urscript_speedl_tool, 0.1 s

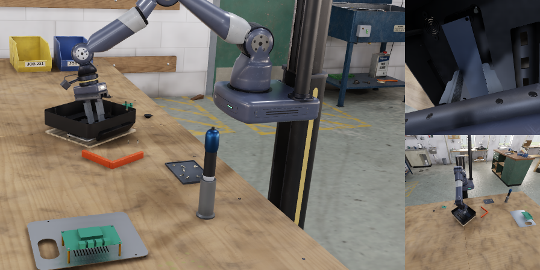R -308 614 1807, 24 96 -15, -81 28 52, 38. Base. Camera 664, 3 33 94, 100 -8 0

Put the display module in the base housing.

speedl(in_tool([0.000, 0.006, 0.019, 0.00, 0.00, 0.00]), a=5)
rq_move(190)
set_base([0.000, 0.000, 0.00])
